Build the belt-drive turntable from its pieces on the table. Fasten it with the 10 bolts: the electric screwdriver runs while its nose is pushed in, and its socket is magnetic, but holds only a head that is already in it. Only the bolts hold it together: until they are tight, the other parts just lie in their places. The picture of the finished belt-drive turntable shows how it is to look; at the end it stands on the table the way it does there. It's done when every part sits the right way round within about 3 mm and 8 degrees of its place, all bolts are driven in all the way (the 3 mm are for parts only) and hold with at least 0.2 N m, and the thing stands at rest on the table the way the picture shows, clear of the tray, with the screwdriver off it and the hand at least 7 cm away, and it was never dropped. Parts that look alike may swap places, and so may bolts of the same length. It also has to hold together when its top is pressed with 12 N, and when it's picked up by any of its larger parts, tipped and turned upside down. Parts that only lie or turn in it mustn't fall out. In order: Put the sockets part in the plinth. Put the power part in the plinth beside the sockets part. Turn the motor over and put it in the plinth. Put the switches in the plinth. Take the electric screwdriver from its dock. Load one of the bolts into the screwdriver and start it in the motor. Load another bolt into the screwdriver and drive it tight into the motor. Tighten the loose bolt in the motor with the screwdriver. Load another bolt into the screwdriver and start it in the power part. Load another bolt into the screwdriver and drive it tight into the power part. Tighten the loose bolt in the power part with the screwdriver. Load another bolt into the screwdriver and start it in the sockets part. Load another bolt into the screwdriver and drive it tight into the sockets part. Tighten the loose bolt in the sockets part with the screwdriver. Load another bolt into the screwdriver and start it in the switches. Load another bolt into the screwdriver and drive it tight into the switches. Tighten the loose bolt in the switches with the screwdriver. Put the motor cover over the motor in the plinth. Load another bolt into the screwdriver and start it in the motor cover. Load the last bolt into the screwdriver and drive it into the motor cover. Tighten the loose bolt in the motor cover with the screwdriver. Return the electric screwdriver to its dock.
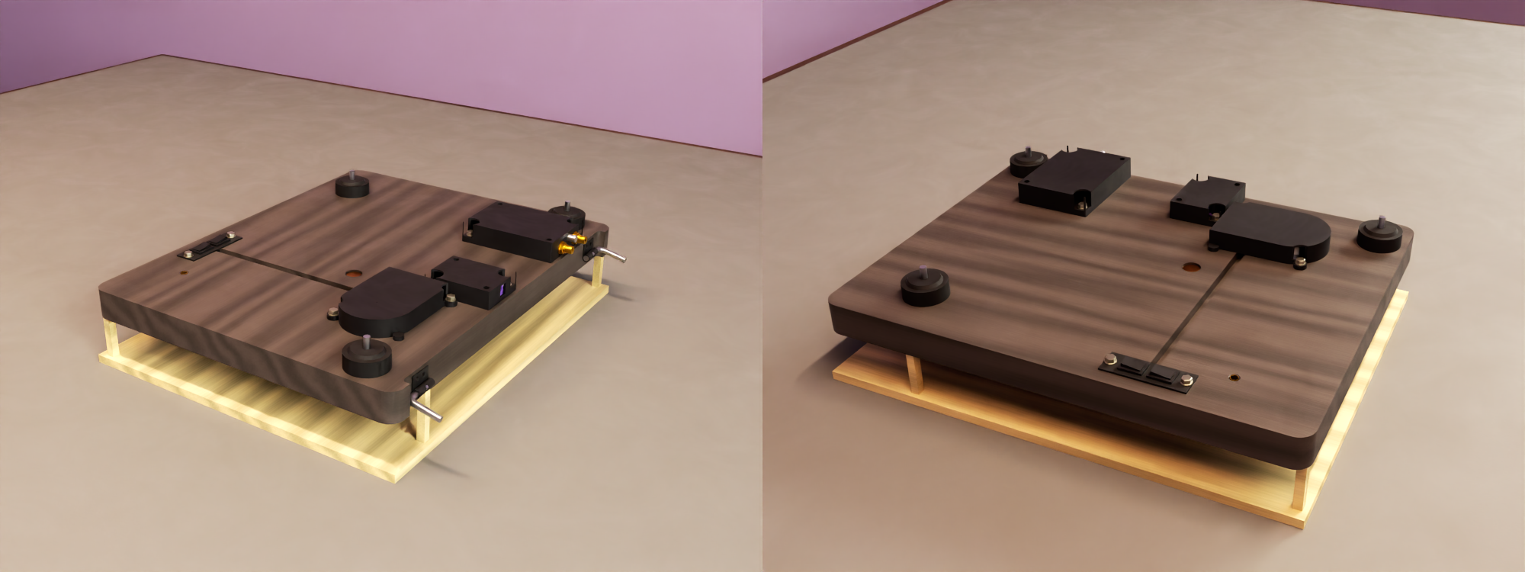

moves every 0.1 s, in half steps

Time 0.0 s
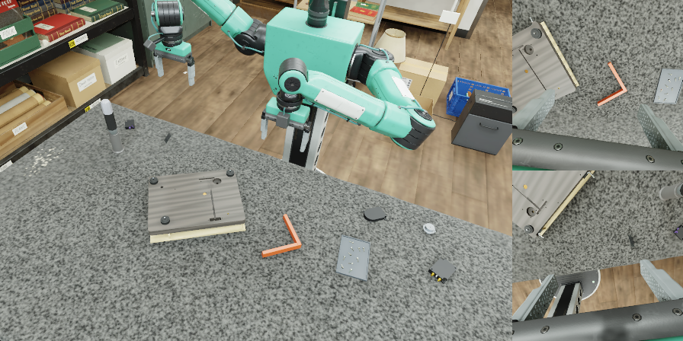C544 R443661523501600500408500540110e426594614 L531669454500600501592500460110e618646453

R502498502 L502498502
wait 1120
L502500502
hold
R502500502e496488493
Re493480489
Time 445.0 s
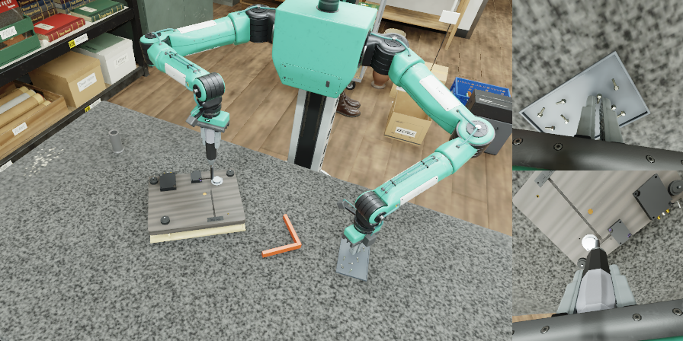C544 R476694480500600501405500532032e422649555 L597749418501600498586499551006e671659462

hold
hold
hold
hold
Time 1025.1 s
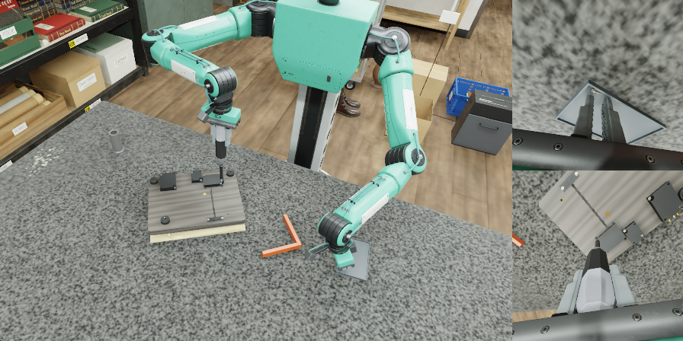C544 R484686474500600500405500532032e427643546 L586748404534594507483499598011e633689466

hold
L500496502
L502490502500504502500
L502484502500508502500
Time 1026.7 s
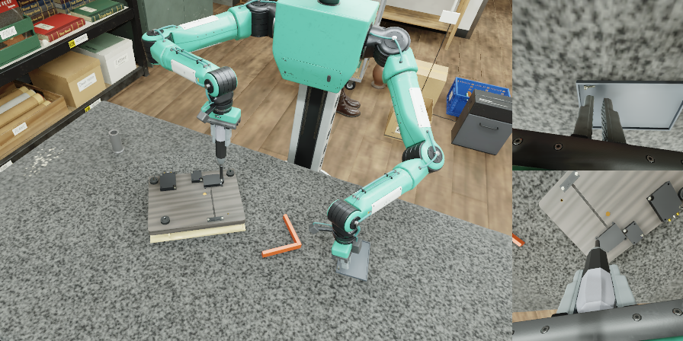C544 R484686474500600500405500532032e427642546 L587746403523597488549499587011e647686467

L502498500498538502500
L502496500498538502500
L502496502498538500500
L502498502498538498500
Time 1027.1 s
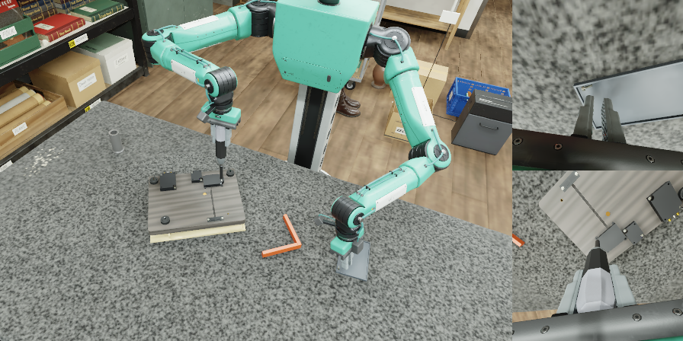C544 R484686474500600500405500532032e427642546 L587745402517597482571500570011e652685468

L500498502496538499500
L502498500496536499500
L502498500496536499500
L502498500495534497500
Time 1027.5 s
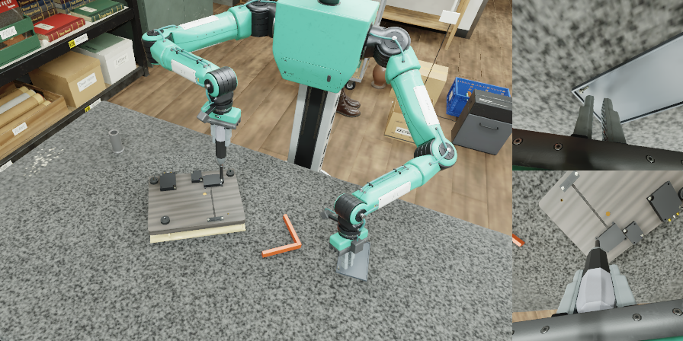C544 R484686474500600500405500532032e427642546 L587746402512596475588501548011e657684469

L502498502495530497500e514488497
L500498500495528497500
L502496500496526499500
L500498502498524498500
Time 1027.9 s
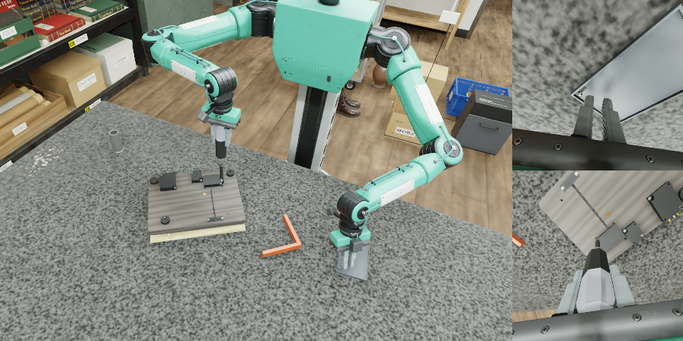C544 R484686474500600500405500532032e427643546 L587746401509595470595500531011e661682469

L502500502497520497500
L500502500497516497500
L500506500
L500510502498502500500
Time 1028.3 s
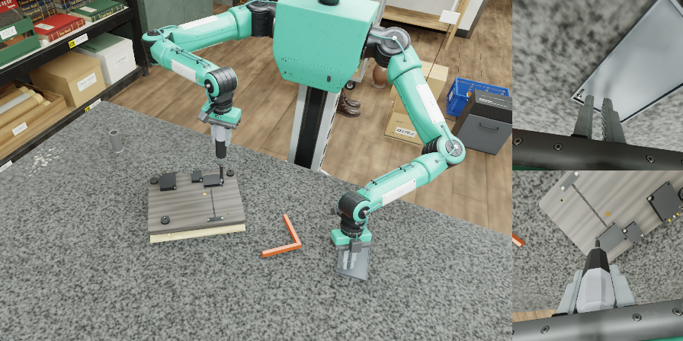C544 R484686474500600500405500532032e427643546 L588747401507594467598499517011e662682469

hold
L500500502500500500507
L500498502
hold
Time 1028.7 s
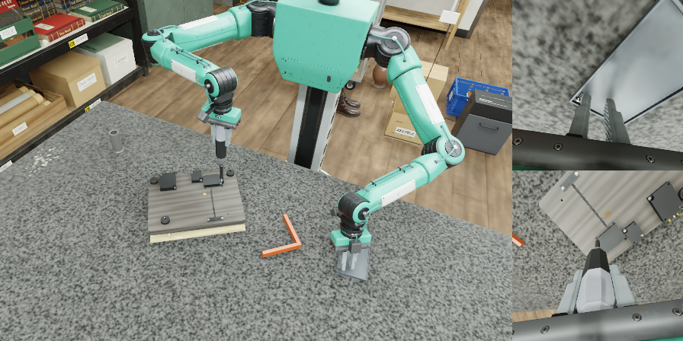C544 R484686474500600500405500532032e427643546 L588748401507594467598499517018e662682469

L500498502
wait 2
L500496502
L500490502500496502500
L500486502501494504500
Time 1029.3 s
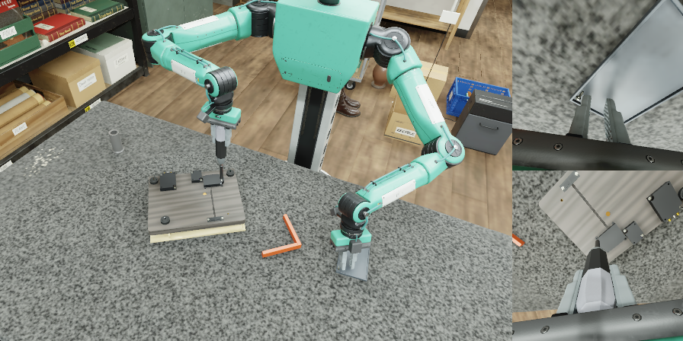C544 R484686474500600500405500532032e427643546 L588747401507594467598500518018e662682469

L501488504501488506500
L501494504503482505500
L501498504504476507500
L501498504504476507500
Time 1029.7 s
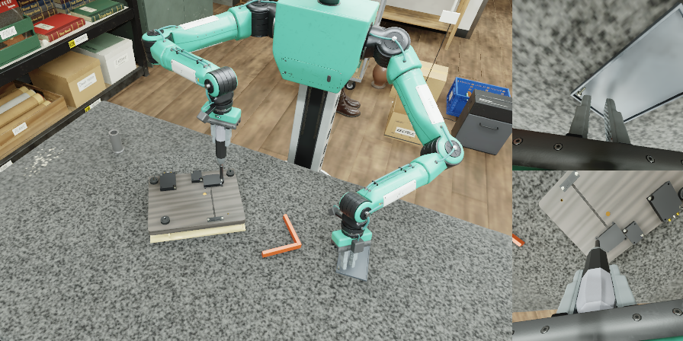C544 R484686474500600500405500532032e427643546 L588746401506595470594504533018e661683470

L501498504504474509500
L502498502504474509500
L502498502504472507500
L503498503504472507500
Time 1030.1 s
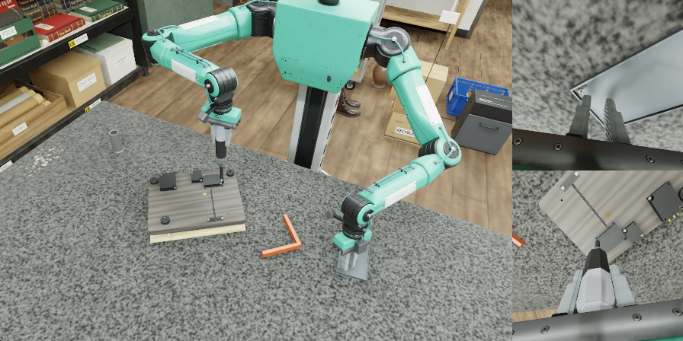C544 R484686474500600500405500532032e427643546 L588746402506597475586508550018e660684470

L501498504506472509500e489502496
L501498504506472509500
L500496502504472507500
L503498503504470507500
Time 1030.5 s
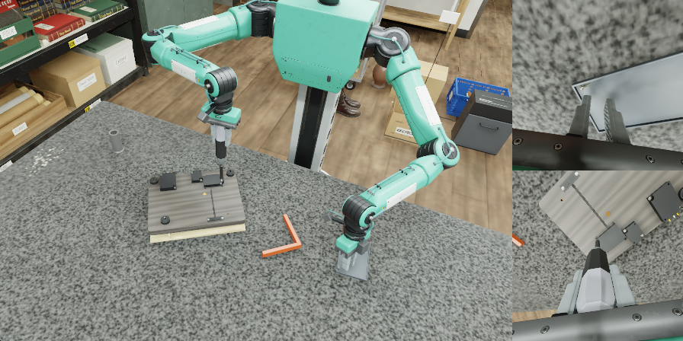C544 R484686474500600500405500532032e427643546 L588746402505598479573511567018e659685470

L503498503506470507500
L501498504505472505500
L501496504505472505500
L501496504505470505500
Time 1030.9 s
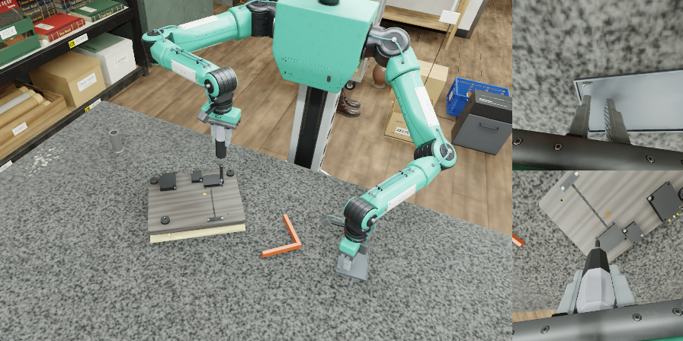C544 R484686474500600500405500532032e427643546 L589746402504599484557510582018e658687471

L501498504505470505500
L501500504505472505500
L503498503505472505500
L503498503505470505500
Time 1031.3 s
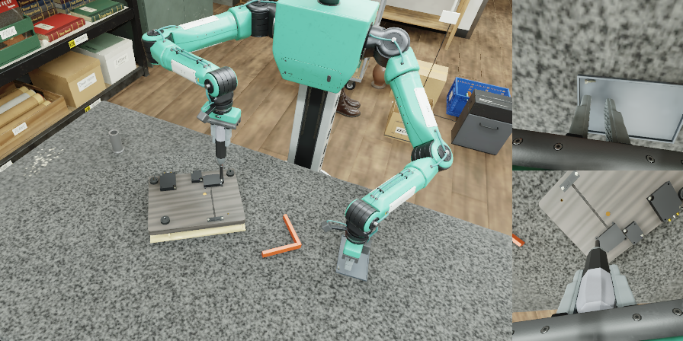C544 R484686474500600500405500532032e427643546 L589746403504599489540509591018e656688471

L503498503505470503500
L501498504505470503500e489500496
L501498504505470503500
L502496502505472503500
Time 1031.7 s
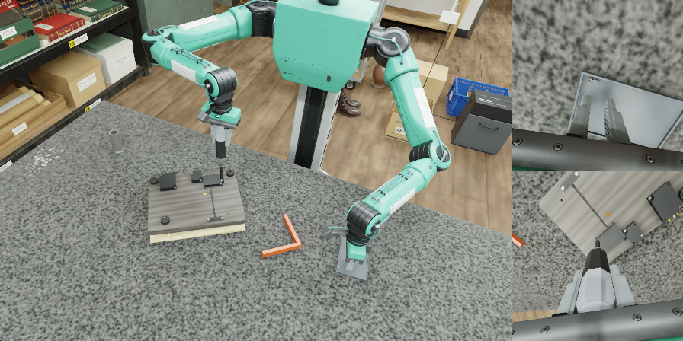C544 R484686474500600500405500532032e427643546 L589746403503600494516506599018e655689471

L503498503505472503500
L502498502505470503500
L501498504506470501500
L501496504506472501500
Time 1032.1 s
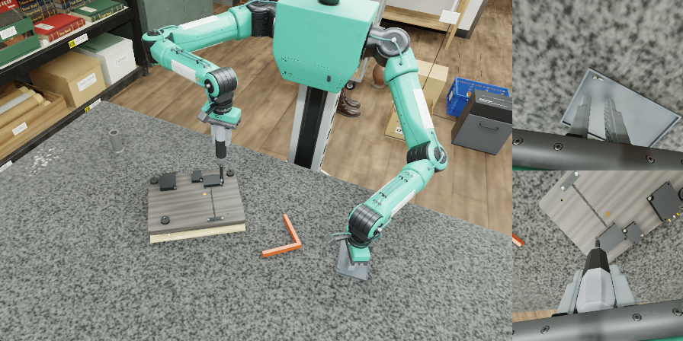C544 R484686474500600500405500532032e427643546 L589747403503600498498502600018e653690471

L498496502504474501500
L501498504502480502500
L501498504502488500500
hold
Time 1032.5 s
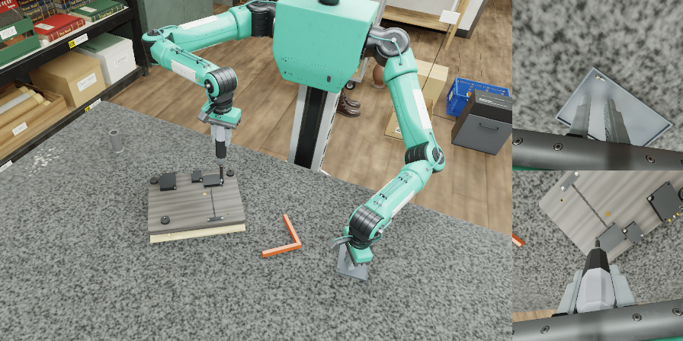C544 R484686474500600500405500532032e427643546 L589746404503600501483499598018e651691472

hold
L500498502498500500490
hold
hold
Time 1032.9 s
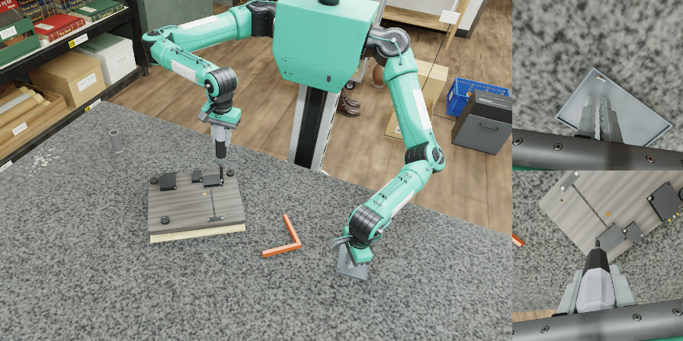C544 R484686474500600500405500532032e427643546 L589746404502600501482500598007e651691472

hold
hold
hold
hold
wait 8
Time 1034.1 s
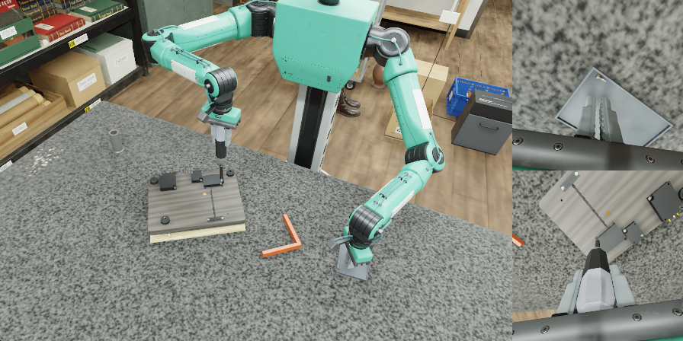C544 R484686474500600500405500532032e427643546 L589746404502600501482500598007e651691472

hold
hold
hold
hold
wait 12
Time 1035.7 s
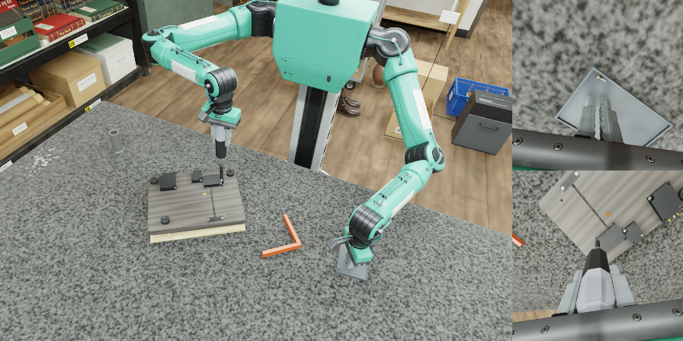C544 R484686474500600500405500532032e427643546 L589746404502600501482500598007e651691472

hold
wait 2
L500490502
L500478502
L500462502500500502500
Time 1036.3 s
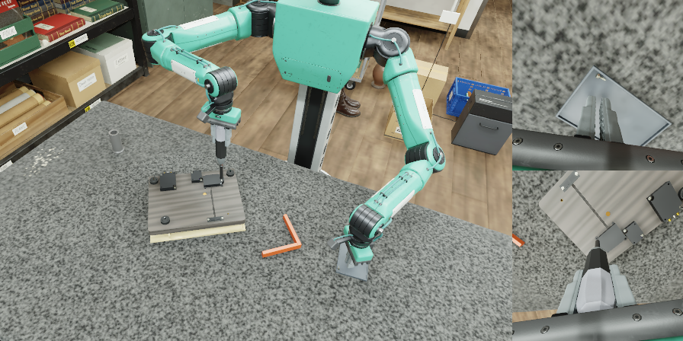C544 R484686474500600500405500532032e427643546 L589745404502600501482500598007e652691471

L498448502
L498446500501500504500
L500456500
L502474502498500502500
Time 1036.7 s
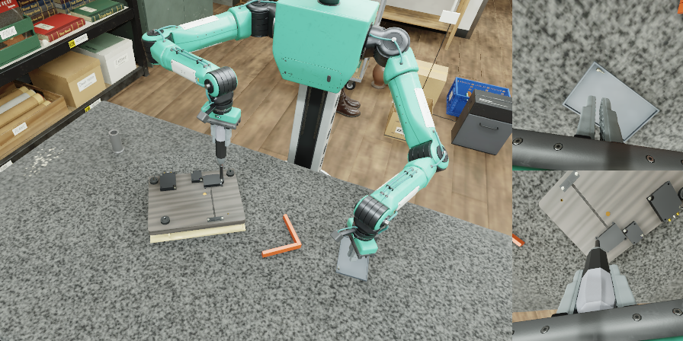C544 R484686474500600500405500532032e427643546 L589735403500600501482499598007e653688470

L500488502
hold
hold
hold
hold
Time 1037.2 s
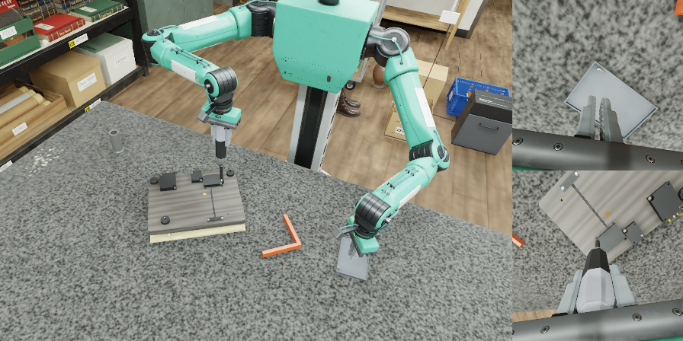C544 R484686474500600500405500532032e427643546 L589734403500600500482500598007e653688470

hold
hold
hold
hold
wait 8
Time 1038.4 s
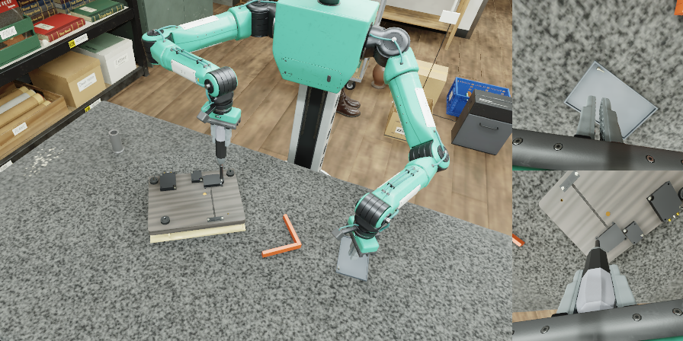C544 R484686474500600500405500532032e427643546 L589734403500600500482500598007e653688470

hold
hold
hold
hold
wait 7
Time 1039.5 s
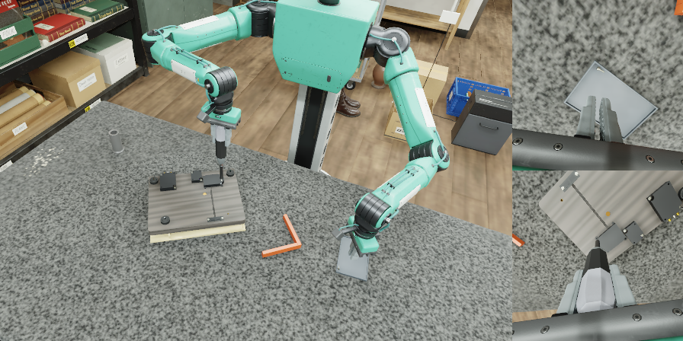C544 R484686474500600500405500532032e427643546 L589734403500600500482500598007e653688470

hold
hold
hold
hold
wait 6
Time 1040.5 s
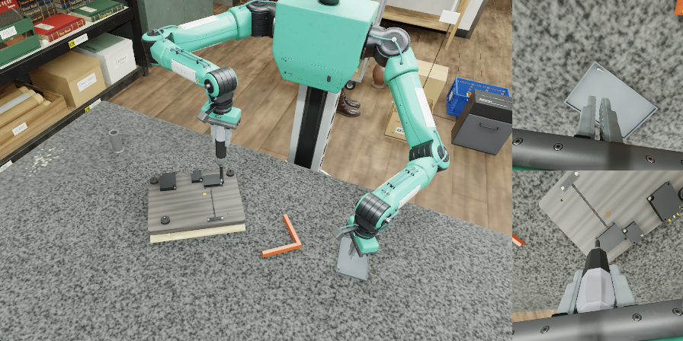C544 R484686474500600500405500532032e427643546 L589734403500600500482500598007e653688470

hold
hold
hold
hold
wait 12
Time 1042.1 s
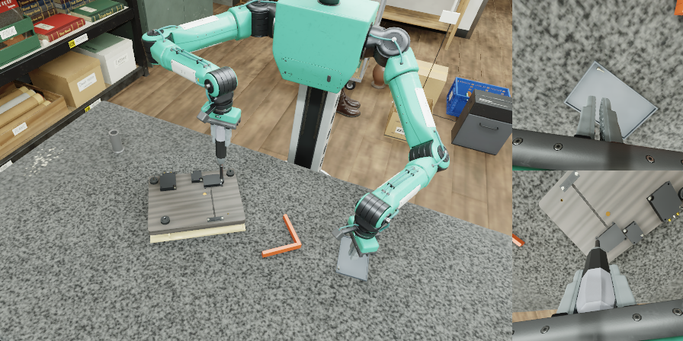C544 R484686474500600500405500532032e427643546 L589734403500600500482500598007e653688470

hold
hold
hold
hold
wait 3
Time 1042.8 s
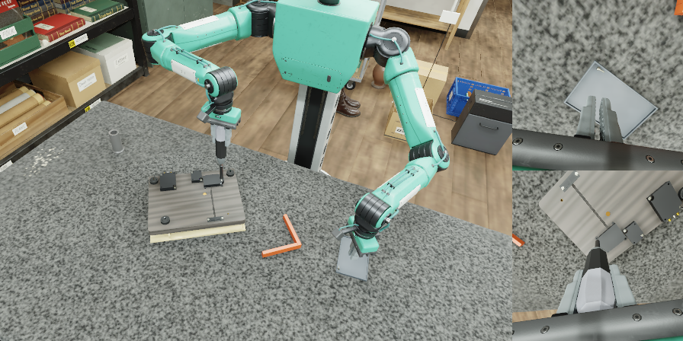C544 R484686474500600500405500532032e427643546 L589734403500600500482500598007e653688470

hold
hold
hold
hold
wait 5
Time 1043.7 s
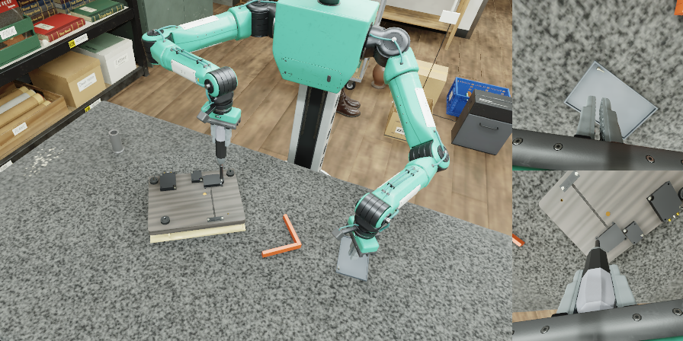C544 R484686474500600500405500532032e427643546 L589734403500600500482500598007e653688470

hold
hold
hold
hold
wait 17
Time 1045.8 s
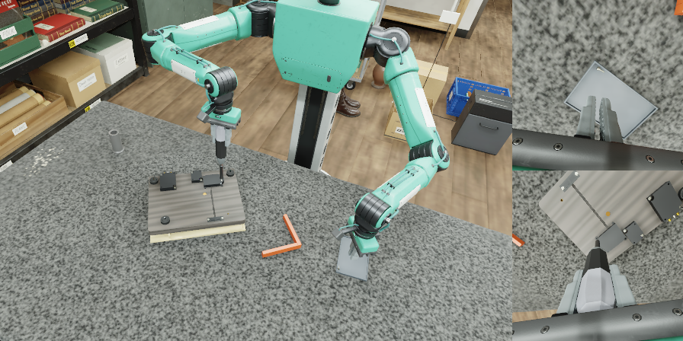C544 R484686474500600500405500532032e427643546 L589734403500600500482500598007e653688470

hold
hold
hold
hold
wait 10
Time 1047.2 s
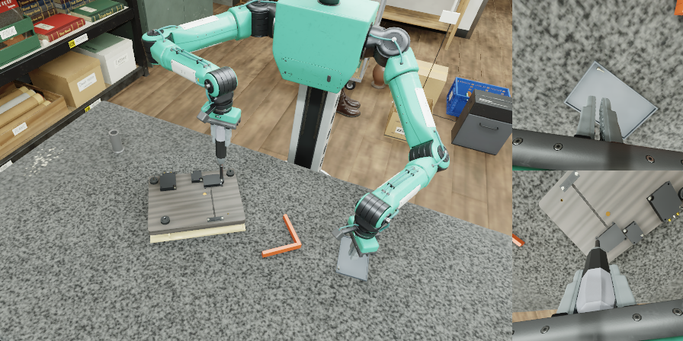C544 R484686474500600500405500532032e427643546 L589734403500600500482500598007e653688470

hold
hold
hold
hold
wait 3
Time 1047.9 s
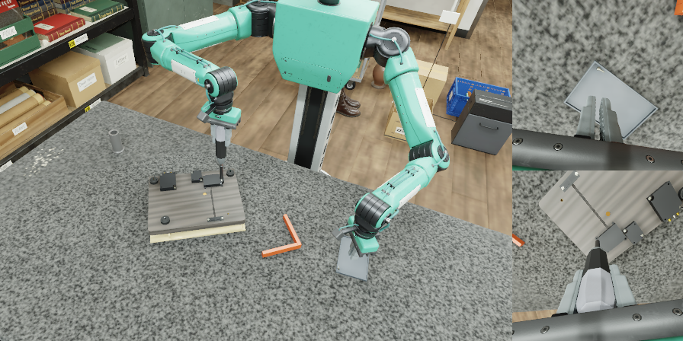C544 R484686474500600500405500532032e427643546 L589734403500600500482500598007e653688470

hold
hold
hold
hold
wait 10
